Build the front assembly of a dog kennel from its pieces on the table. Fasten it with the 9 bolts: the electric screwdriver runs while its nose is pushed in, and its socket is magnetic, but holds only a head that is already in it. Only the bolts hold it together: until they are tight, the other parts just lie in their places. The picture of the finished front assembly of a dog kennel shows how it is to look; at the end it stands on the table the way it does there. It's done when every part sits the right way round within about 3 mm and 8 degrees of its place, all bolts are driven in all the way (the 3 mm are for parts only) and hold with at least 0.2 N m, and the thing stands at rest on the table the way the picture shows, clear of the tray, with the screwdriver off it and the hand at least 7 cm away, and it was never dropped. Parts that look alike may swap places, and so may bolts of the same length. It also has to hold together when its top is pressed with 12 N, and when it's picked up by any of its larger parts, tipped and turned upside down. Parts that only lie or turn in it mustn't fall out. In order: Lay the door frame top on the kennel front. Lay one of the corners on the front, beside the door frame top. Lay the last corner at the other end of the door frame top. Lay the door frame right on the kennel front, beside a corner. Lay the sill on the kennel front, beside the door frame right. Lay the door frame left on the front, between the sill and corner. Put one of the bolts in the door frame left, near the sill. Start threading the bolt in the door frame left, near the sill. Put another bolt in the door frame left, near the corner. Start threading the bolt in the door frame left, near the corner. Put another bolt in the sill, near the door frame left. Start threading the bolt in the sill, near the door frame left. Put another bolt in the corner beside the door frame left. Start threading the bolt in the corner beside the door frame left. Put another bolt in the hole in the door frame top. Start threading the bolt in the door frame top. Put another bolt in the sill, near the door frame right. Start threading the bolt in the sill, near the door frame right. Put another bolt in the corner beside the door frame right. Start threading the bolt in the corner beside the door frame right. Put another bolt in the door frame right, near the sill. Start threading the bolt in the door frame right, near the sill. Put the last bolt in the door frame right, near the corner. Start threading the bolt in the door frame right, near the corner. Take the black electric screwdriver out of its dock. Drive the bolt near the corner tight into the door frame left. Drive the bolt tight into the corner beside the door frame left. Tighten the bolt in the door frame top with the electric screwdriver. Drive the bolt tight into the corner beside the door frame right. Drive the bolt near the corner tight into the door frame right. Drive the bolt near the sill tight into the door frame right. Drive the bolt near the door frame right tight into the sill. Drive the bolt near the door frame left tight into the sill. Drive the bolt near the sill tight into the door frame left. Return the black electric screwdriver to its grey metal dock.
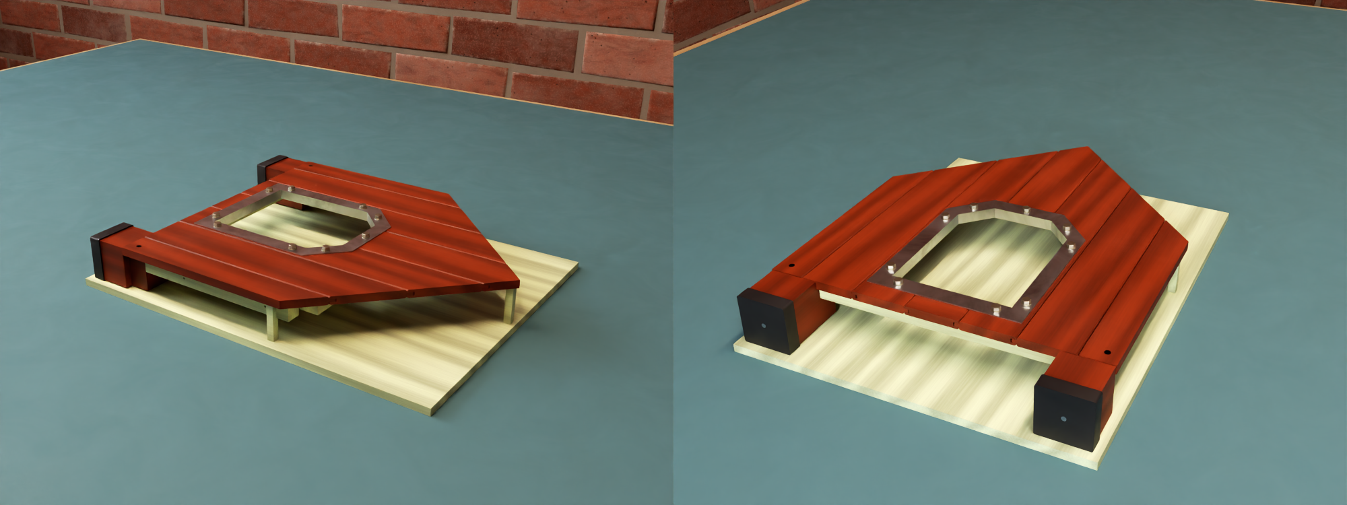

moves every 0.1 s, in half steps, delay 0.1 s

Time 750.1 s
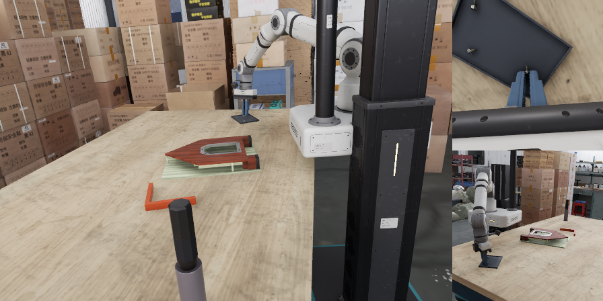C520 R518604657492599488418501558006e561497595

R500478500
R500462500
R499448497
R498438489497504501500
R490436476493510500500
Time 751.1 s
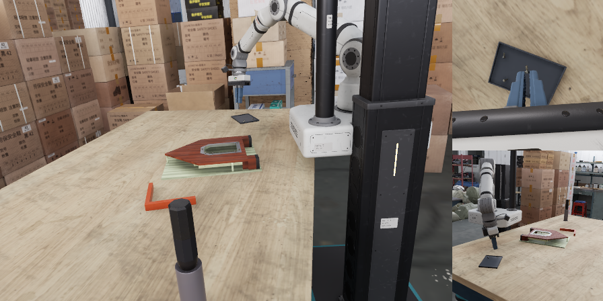C520 R508584640492596474439516578006e558483586

R454496401471548483500
R453498398472548481500
R454498397471548478500
R457498396471546475500
R461496397471546471500
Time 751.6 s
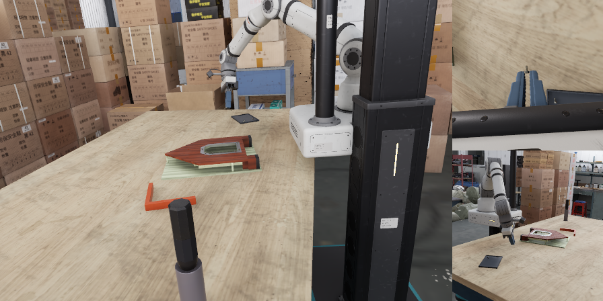C520 R497584616493589455478542588006e551482581

R466498393472546469500
R470498391473544465500
R473496390473544462500
R476496389472542459500
R480496390474542456500
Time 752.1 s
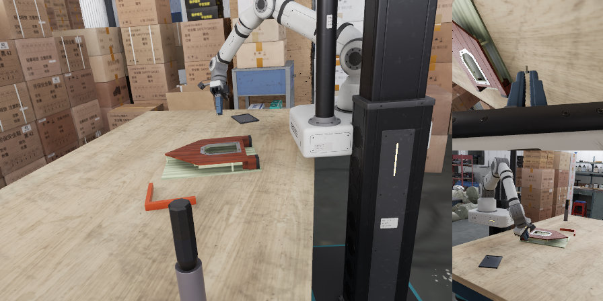C520 R488583587498577436529561573006e544481574

R483498390475540452500
R483498390474538449500
R486500389475538444500
R489500388477536441500
R493502392479534442500
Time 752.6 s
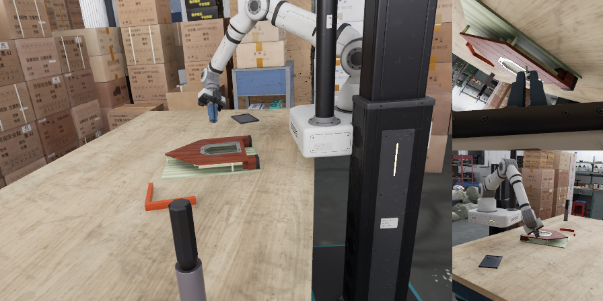C520 R484583558504560420578548541006e536482565

R496506398480530441500
R498512410482526444500
R500516425486520452500
R502518443489514463500
R502520468494508477500
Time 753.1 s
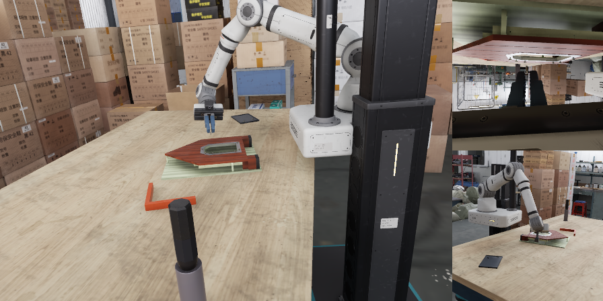C520 R483585533510543410599508515006e528487557

R501516484496504488500
R502508494
hold
R499500502
hold
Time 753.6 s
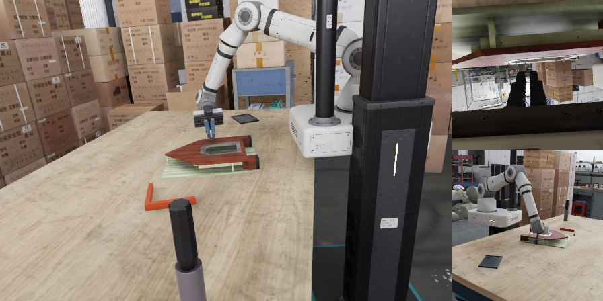C520 R483588530511540409599500512006e526490556

hold
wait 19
R499500497
R494500491
R490500483
R484500474
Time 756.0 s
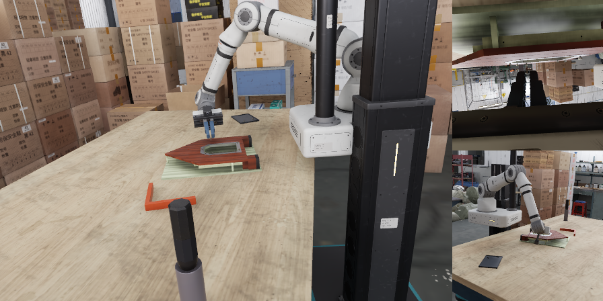C520 R482588529511540409599500512006e525491556

R481502470
R483506472
R488508478
R493506486
R496506492
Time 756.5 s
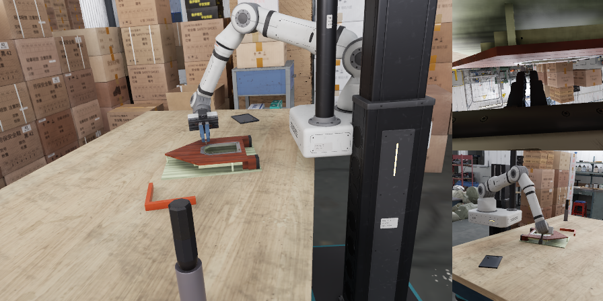C520 R478589522511540409599500512006e522492551

hold
hold
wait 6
R501502498
R500504500
R500504500
